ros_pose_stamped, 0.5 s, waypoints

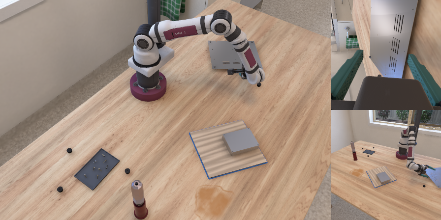R 274 363 68, -56 69 -47, 29 -37 -88, 80. Camera 638 -694 986, -39 50 -77, 78 62 1
pose: {position: {x: 0.2738, y: 0.3626, z: 0.0675}, orientation: {x: -0.808, y: -0.284, z: 0.173, w: 0.486}}
gripper: {position: 0.0800}

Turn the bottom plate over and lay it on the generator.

pose: {position: {x: 0.2640, y: 0.3756, z: 0.0513}, orientation: {x: -0.809, y: -0.282, z: 0.168, w: 0.487}}
